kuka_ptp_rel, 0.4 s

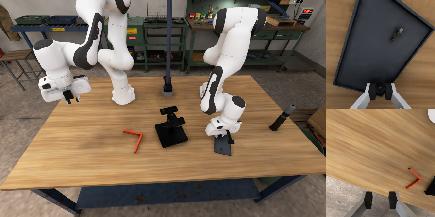R joints -26 -27 1 154 0 53 -50, 399 -521 279, 0 -1 -100, -43 91 -1, 28. L joints 25 22 -8 149 40 10 -195, 466 285 23, 1 -7 -100, 13 -99 7, 15. Camera 991 -105 770, -72 5 -69, 6 100 1

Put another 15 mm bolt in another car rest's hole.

L: PTP_REL {A1 -3.01, A2 0.78, A3 2.64, A4 -0.12, A5 -1.52, A6 -1.14, A7 0.86}
